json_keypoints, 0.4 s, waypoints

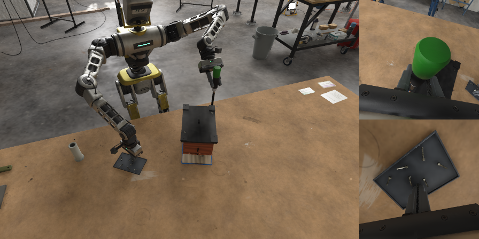R 547 -273 15, 0 0 -100, -93 -36 0, 2. L 563 187 342, 78 -14 -61, -17 -98 0, 29. Base. Camera 1238 -380 960, -62 34 -71, 48 88 0
{"right": {"points": [546.7, -272.6, 135.0, 556.7, -268.7, 15.0, 536.5, -276.4, 15.0]}, "left": {"points": [469.8, 203.0, 415.3, 559.2, 162.6, 341.9, 567.7, 210.8, 342.0]}, "base": [0.0, 0.0, 0.000]}

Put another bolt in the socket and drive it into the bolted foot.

{"right": {"points": [546.7, -272.6, 134.0, 557.6, -268.4, 14.0, 535.8, -276.7, 14.0]}, "left": {"points": [469.9, 203.4, 410.6, 561.8, 177.1, 337.4, 565.4, 196.9, 337.5]}}
